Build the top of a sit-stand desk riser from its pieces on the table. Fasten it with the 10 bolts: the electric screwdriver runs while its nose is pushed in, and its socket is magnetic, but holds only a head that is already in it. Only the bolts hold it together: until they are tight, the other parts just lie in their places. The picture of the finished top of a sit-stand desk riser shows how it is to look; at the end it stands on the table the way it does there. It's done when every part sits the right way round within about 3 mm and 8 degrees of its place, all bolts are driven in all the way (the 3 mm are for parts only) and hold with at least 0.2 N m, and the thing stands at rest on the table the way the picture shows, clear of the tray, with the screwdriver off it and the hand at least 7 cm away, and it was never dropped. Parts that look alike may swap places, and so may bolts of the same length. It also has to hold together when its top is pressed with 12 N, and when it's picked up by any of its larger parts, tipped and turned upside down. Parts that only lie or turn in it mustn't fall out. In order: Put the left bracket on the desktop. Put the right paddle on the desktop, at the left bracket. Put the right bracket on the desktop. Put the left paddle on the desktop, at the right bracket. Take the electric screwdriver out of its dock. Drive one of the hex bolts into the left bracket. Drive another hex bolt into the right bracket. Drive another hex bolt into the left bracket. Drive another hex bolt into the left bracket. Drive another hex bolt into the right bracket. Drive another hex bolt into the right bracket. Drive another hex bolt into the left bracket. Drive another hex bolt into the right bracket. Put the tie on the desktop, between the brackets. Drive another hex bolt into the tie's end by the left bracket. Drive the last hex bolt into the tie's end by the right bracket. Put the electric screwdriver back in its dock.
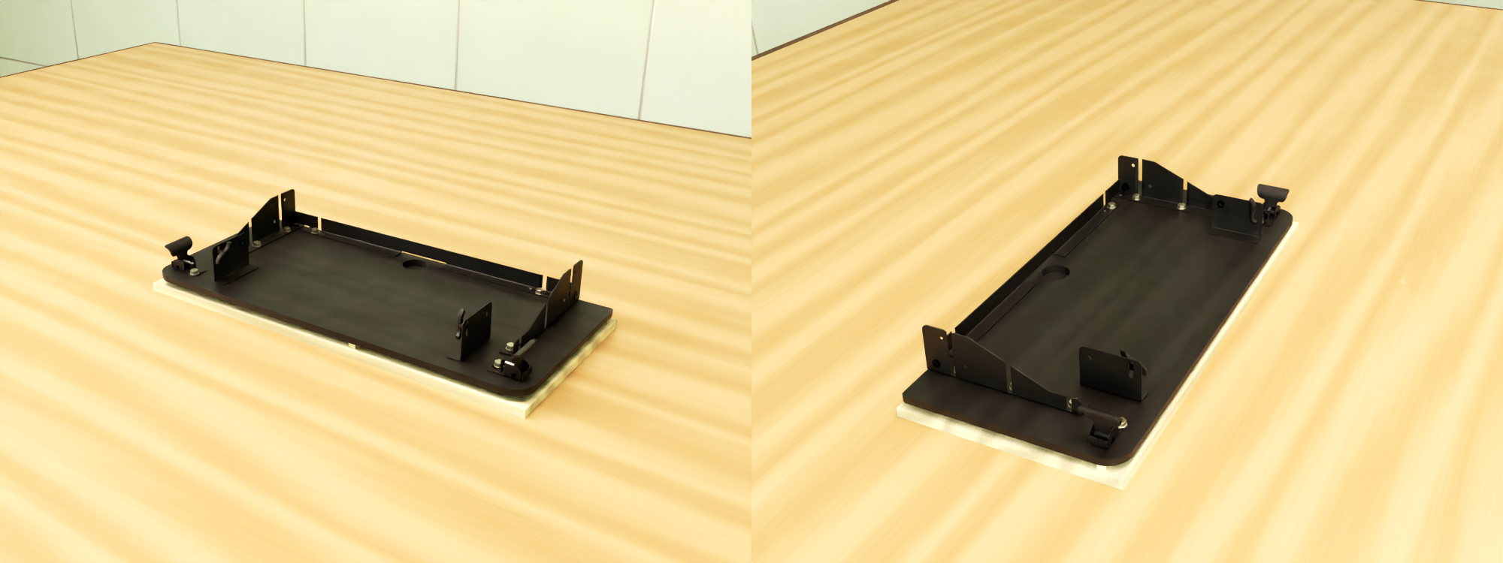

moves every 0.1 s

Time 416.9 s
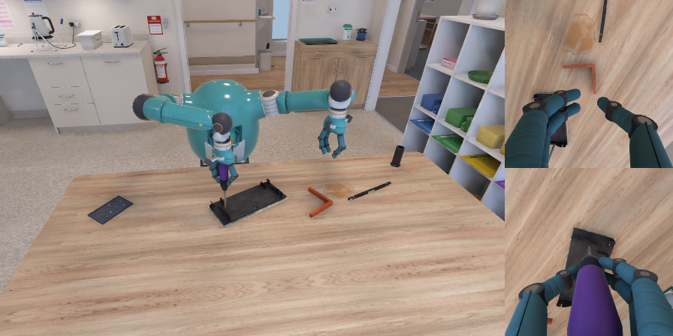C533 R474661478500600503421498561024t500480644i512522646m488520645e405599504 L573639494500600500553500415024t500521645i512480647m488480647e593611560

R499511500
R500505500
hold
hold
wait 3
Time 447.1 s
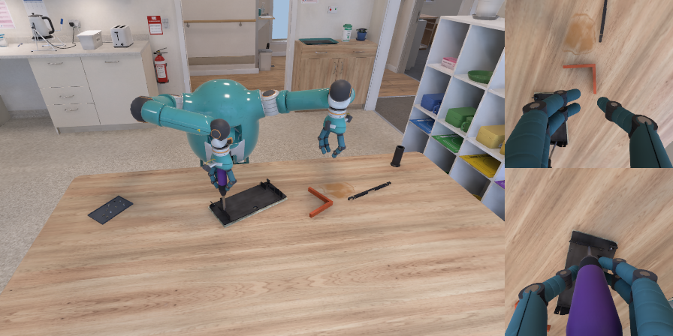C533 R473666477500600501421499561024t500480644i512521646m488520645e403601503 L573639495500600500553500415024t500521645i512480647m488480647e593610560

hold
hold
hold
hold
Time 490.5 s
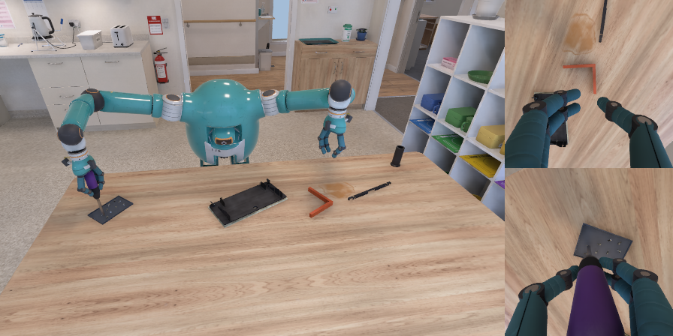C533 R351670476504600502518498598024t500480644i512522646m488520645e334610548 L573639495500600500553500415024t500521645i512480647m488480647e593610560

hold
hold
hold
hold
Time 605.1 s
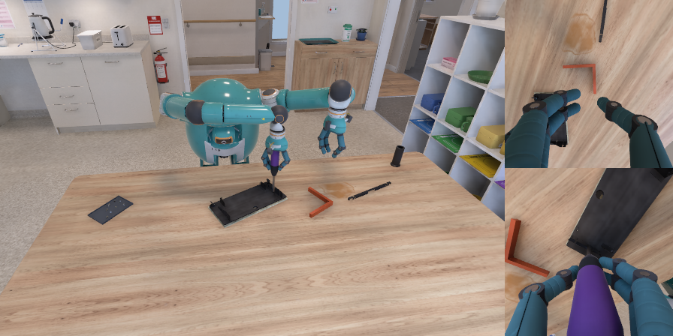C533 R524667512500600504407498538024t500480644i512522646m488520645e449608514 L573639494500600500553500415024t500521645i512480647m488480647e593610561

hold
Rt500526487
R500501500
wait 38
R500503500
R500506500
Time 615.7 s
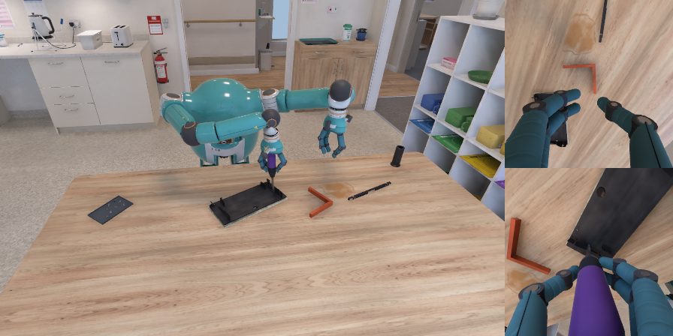C533 R520668510510599511407505538024t500480644i512522646m488520646e442629507 L573639495500600500553500415024t500521645i512480647m488480647e593610561

R484505488509500488500
R484506487509500487500
R483506487510500487500
R487505490507501491500
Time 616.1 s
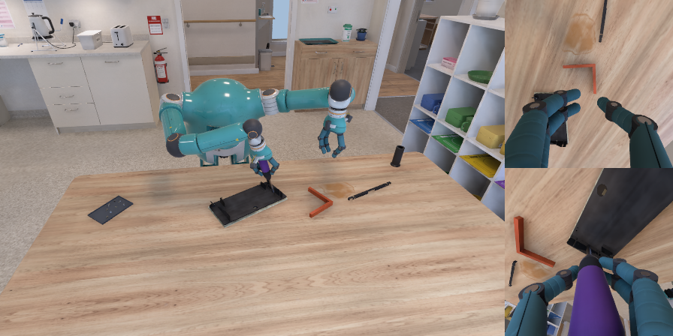C533 R514670505528593525410517539024t500480644i512522646m488520646e428639502 L573639495500600500553500415024t500521645i512480647m488480647e593610561

R493502495503500496500
R498497499
R499493499500500500500
R499491499
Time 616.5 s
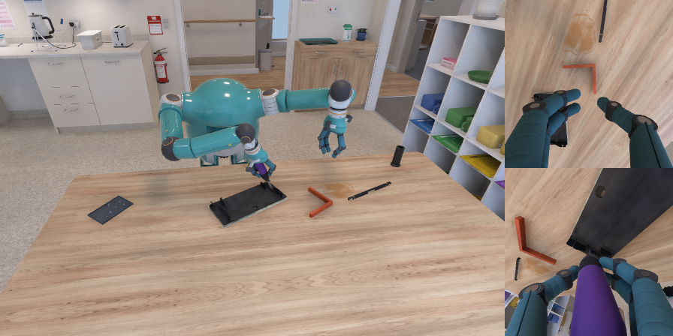C533 R512669504532591528410519540024t500480644i512522646m488521646e425640501 L573639495500600500553500415024t500521645i512480647m488480647e593610561

R499493499
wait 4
R499499500
hold
hold
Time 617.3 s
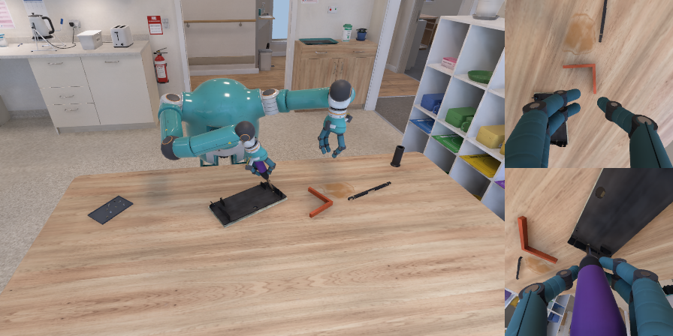C533 R512668504532591528410519540024t500480644i512522646m488521646e424639501 L573639494500600500553500415024t500521645i512480647m488480647e593610561

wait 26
Rm500478491
hold
hold
hold
hold
hold
hold
hold
hold
hold
R500498500
R500489500
R499478500500501500500
R486472500499507501500
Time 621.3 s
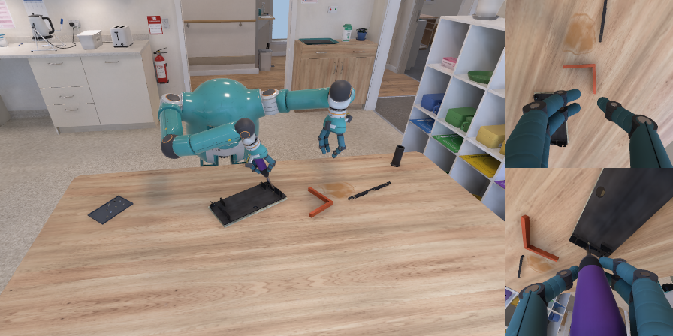C533 R512663504532591528410519540024t500480644i512522646m488521646e425637501 L573639494500600500553500415024t500521645i512480647m488480647e593610561

R468473500499513502500e468487493
R454481500499518502500
R449490500499521502500
R448496502500524503500
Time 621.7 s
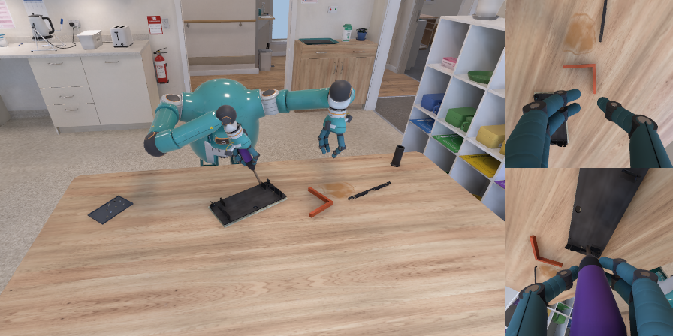C533 R495655503535592517423518561024t500480644i512522646m488520646e407634499 L573639494500600500553500415024t500521645i512480647m488480647e593610560

R449499503500526504500
R450500503500528504500t500526487
R450500502501530504500e452493510
R452501502501531504500
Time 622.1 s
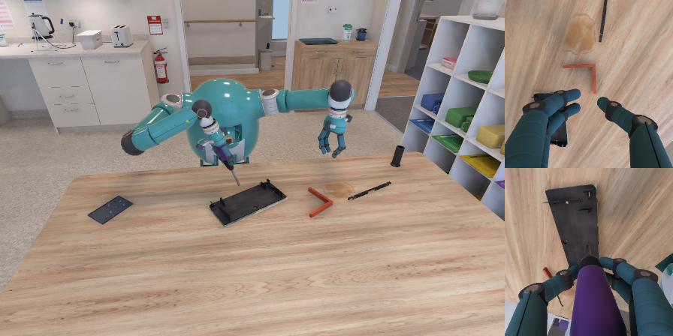C533 R473655504535594502453515587024t500480644i512522646m488520646e386633501 L573639494500600500553500415024t500521645i512480647m488480647e593610560

R455501501501533504500
R457501500502534505500
R458500499503535505500
R459501497503536504500
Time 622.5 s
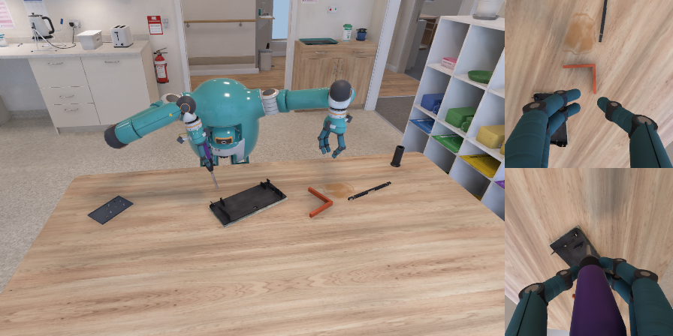C533 R454656504527596488501512599024t500480644i512522646m488520646e370629507 L573639494500600500553500415024t500521645i512480647m488480647e593610561

R460501495504536503500
R460501493504536503500
R460501491504536503500
R459501490505536502500e473488522
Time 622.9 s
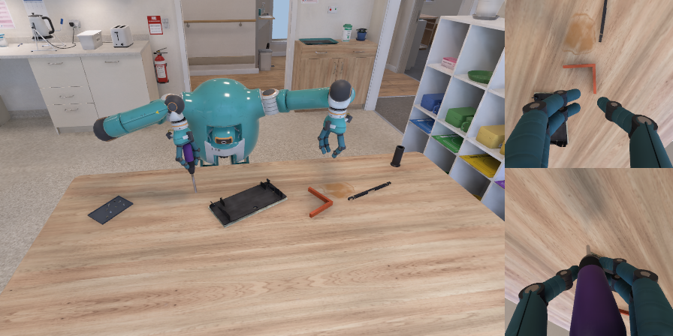C533 R436657501514597482552508585024t500480644i512522646m488520646e358625515 L573639494500600500553500415024t500521645i512480647m488480647e593610561

R457500489505536502500
R456500487504536501500
R456502486504536500500
R454501485504536500500
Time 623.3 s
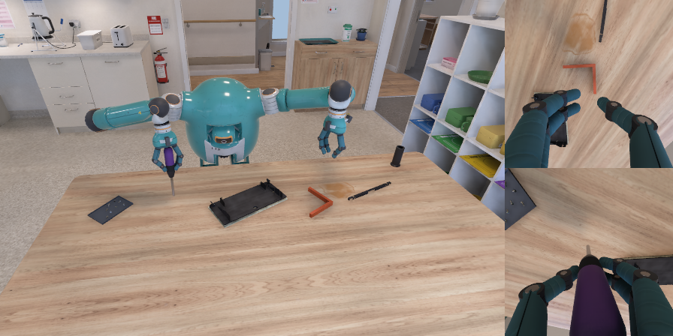C533 R417658495504599484589504546024t500480644i512522646m488520646e346621526 L573639494500600500553500415024t500521645i512480647m488480647e593609561

R452501486505535500500
R451501486504533499500
R450502486503531498500
R449502486503530498500
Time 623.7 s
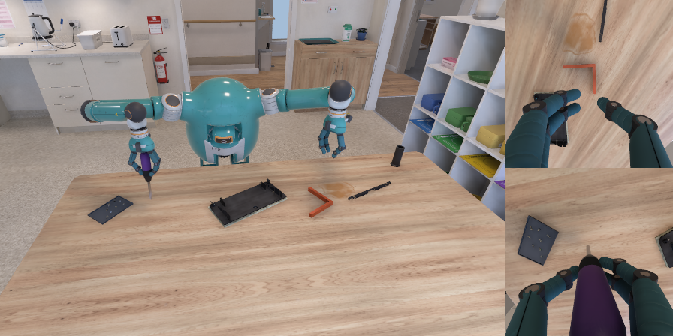C533 R396659489500599490600500498024t500480644i512522646m488520646e338616539 L573639494500600500553500415024t500521645i512480647m488480647e593609561

R449502487502529498500
R449502488502526498500
R449501489502524498500
R449502490501522498500
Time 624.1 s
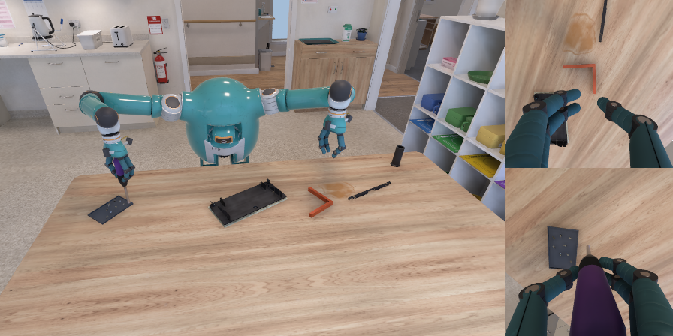C533 R373660483500600494591497459024t500480644i512522646m488520646e333611549 L573639494500600500553500415024t500521645i512480647m488480647e593609561

R449504490500520499500
R457507492500516499500
R467510494500512499500
R482511497500507500500
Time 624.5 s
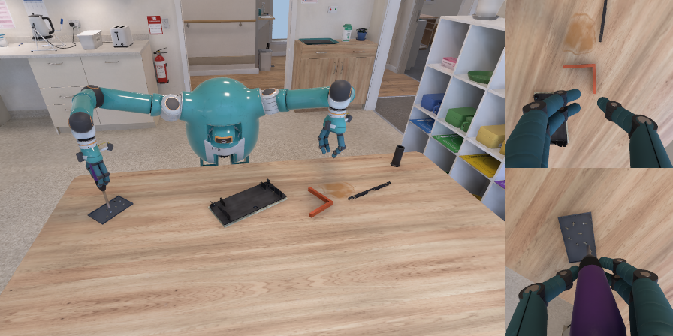C533 R355664480501600494578496437024t500480644i512522646m488520646e332608554 L573639494500600500553500415024t500521645i512480647m488480647e593609561

R494512499i500476490
R500507500500500500500
hold
hold
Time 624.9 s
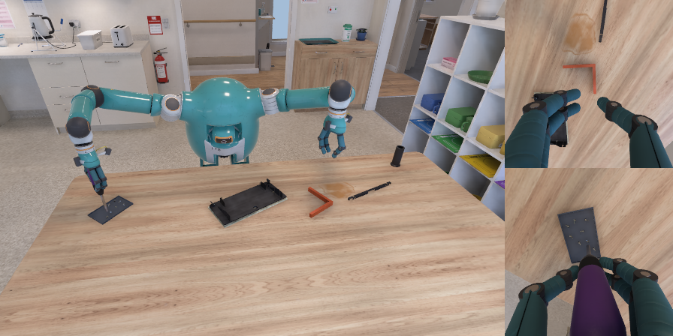C533 R353667479501600495577496436024t500480644i512522646m488520646e332608554 L573639494500600500553500415024t500521645i512480647m488480647e593609561

R501499500
hold
hold
hold
hold
hold
hold
hold
hold
hold
hold
hold
hold
hold
hold
hold
hold
hold
hold
hold
hold
hold
hold
hold
hold
hold
hold
hold
hold
Rt500526488
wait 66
R500499501
R502500503
R505502504
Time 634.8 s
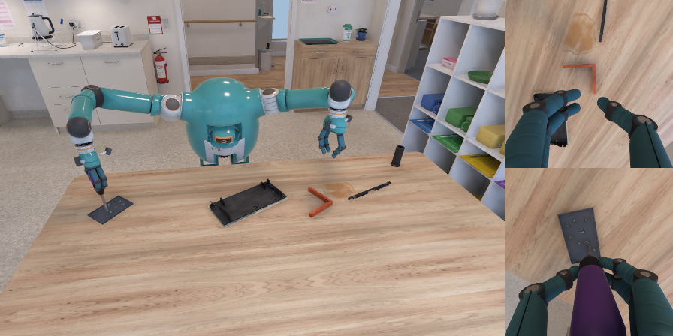C533 R354667480501600495577496436024t500480644i512522646m488520646e332608555 L573639494500600500553500415024t500521645i512480647m488480647e593609561

R506503505
R504503504
R502503503
R501502501
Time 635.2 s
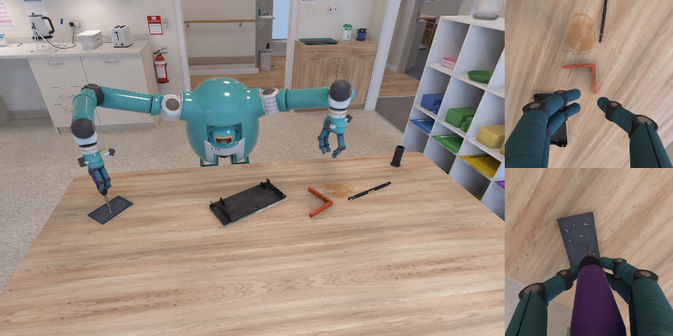C533 R355669481501600495577496436024t500480644i512522646m488520646e332607556 L573639494500600500553500415024t500521645i512480647m488480647e593609561

R500501500
R500501500
hold
hold
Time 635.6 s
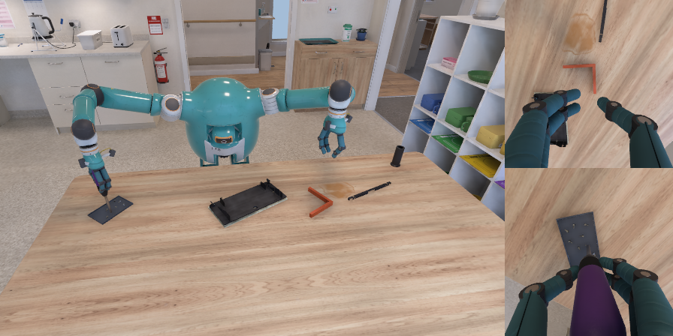C533 R355670481501600495577496436024t500480644i512522646m488520646e332607556 L573639494500600500553500415024t500521645i512480647m488480647e593609561

hold
hold
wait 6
R500500500
hold
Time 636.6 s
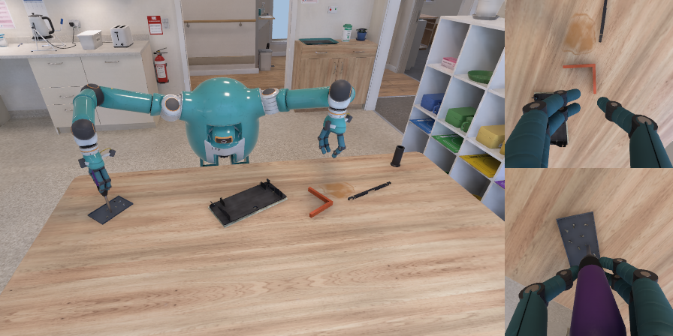C533 R355670481501600495577496436024t500480644i512522646m488520646e332607556 L573639494500600500553500415024t500521645i512480647m488480647e593609561

hold
hold
hold
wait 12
R499500500500498500500
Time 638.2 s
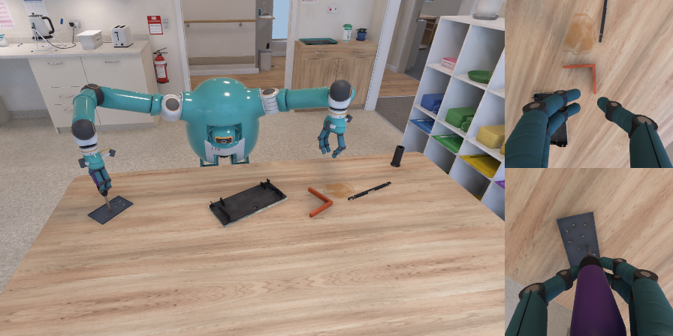C533 R355670481501600495577496436024t500480644i512522646m488520646e332607556 L573639494500600500553500415024t500521645i512480647m488480647e593609561

R497499500500496500500
R494499498500491500500
R491499496499486500500
R488499494499479500500
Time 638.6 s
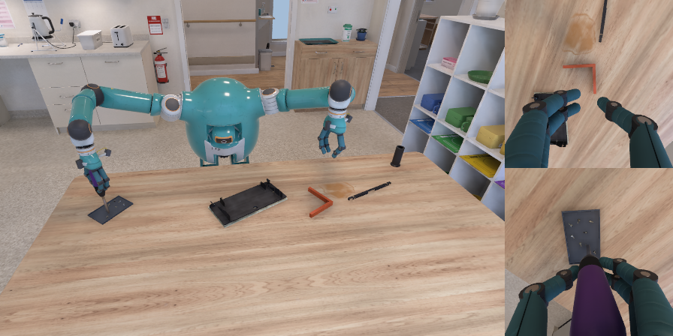C533 R352670480502600494586495450024t500480644i512522646m488520646e332607556 L573639494500600500553500415024t500521645i512480647m488480647e593609561

R485499493500473501500i500475490
R483499492500469501500
R482499492500467500500
R482499492500467500500
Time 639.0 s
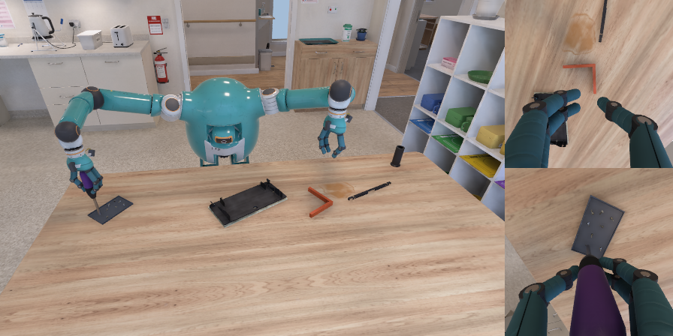C533 R345670477504600496600496494024t500480644i512522646m488520646e332609554 L573639494500600500553500415024t500521645i512480647m488480647e593609561

R483499493500468500500
R485500495500475500500
R488500498500485501500
R491500500499493501500
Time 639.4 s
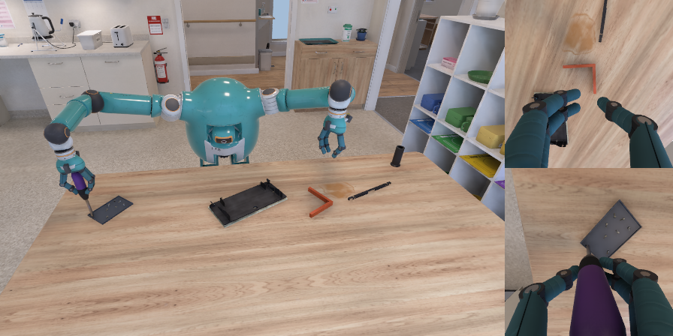C533 R339670475505600497597496525024t500480644i512522646m488520646e332612551 L573639494500600500553500415024t500521645i512480647m488480647e593609561

R493500501
R495499502500499500500
R497499501
R498497500
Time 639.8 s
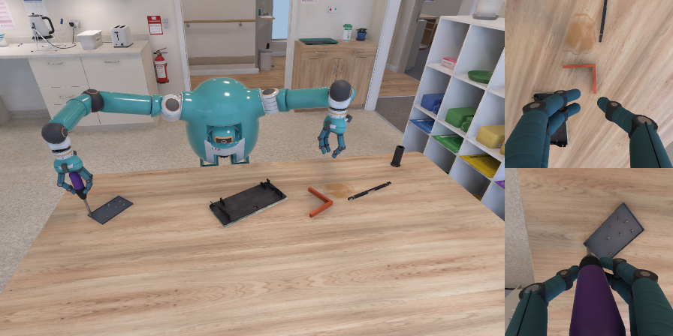C533 R337670476505600497596496526024t500480644i512522646m488520646e332611552 L573639494500600500553500415024t500521645i512480647m488480647e593609561

R500495500
R508492498501495506500
R519490496504487513500
R527493494506482517500e508513475
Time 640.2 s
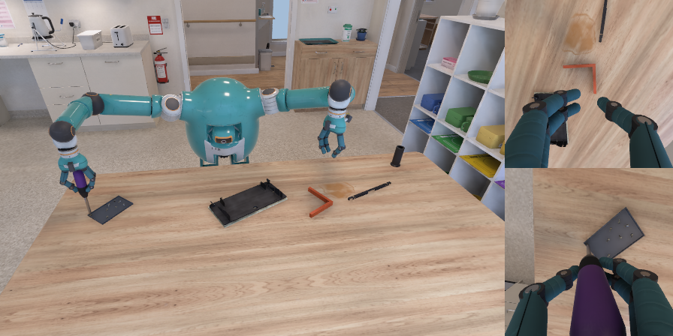C533 R342667475493600501592506538024t500480644i512522646m488520646e333614549 L573639495500600500553500415024t500521645i512480647m488480647e593609561

R530498494508480519500
R530502493510480520500
R529506494511480519500
R528510494512481518500e521515466
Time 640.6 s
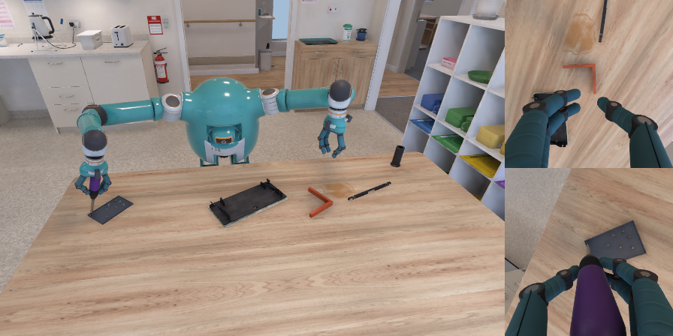C533 R354669472464593509572522566024t500480644i512522646m488520646e339621535 L573639494500600500553500415024t500521645i512480647m488480647e593609561

R526511495513483516500e523507468
R525512495514484515500e526496470
R523513496515485515500e530489471
R522514496516485515500e534486470 Le500500500
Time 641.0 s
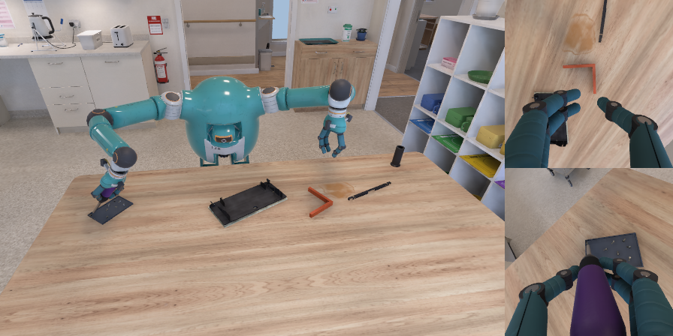C533 R363674470440579516549520585024t500480644i512522646m488520646e351621521 L573638494500600500553500415024t500521645i512480647m488480647e593608561

R522519497518485516500e540490469
R521520497520486516500e544497469 Le499507497
R520517495520487515500e549497471
R517524499522488515500e549509473
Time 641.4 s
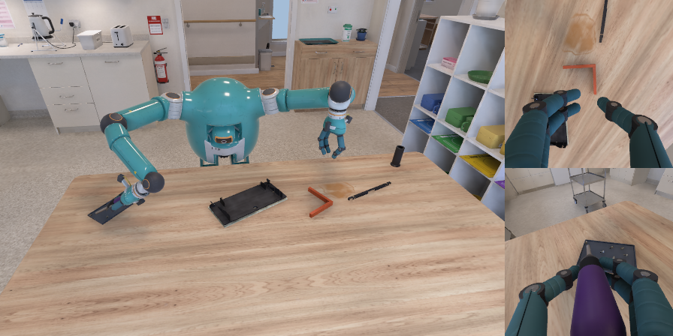C533 R372682469420556521527501596024t500480644i512522646m488520646e370619508 L573639494500600500553500415024t500521645i512480647m488480647e593610560

R515515497517491512500e543507480 Le500500500
R510517499514494509500e534512486
R506510498509496505500
R502511501505498503500e514508495
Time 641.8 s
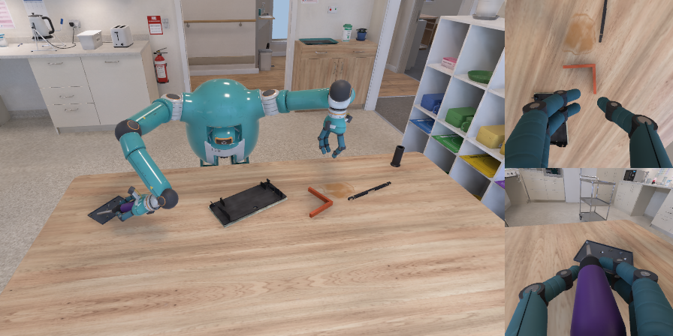C533 R375689468412541524519486597024t500480644i512522646m488520646e385623502 L573639494500600500553500415024t500521645i512480647m488480647e593610560

R501503500
hold
R500501501
R500500500500500500500
hold
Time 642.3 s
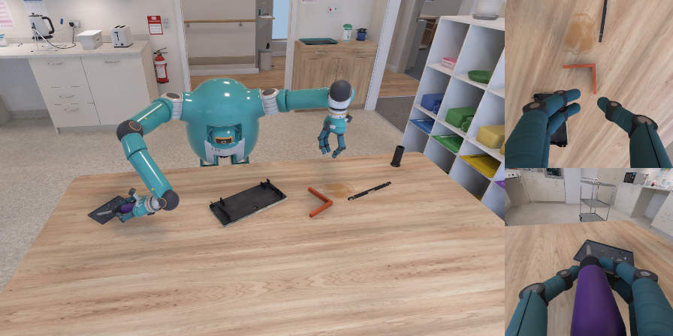C533 R375689468412541523519486597024t500480644i512522646m488520646e387624501 L573639494500600500553500415024t500521645i512480647m488480647e593609561

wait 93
R499499500
R495500501501500500500e499497500
R491501501501499500500e499494501
R488501501501499500500
